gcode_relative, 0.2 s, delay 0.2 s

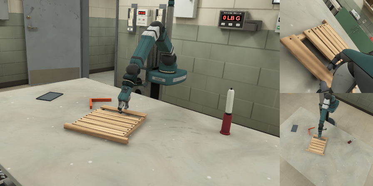R 192 -650 17, -7 -1 -100, 27 -96 0, 20, tips 16 22 107, 17 70 107, 6 45 63. Base. Camera 977 -1580 501, -57 77 -29, 79 60 6

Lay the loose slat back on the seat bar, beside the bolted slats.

G91 G1 X0.0 Y0.0 Z0.0 A0.0 B0.0 C0.0 S21.5
M100 (thumb) 0.0 -8.5 2.1
M100 (index) -1.1 9.0 2.5
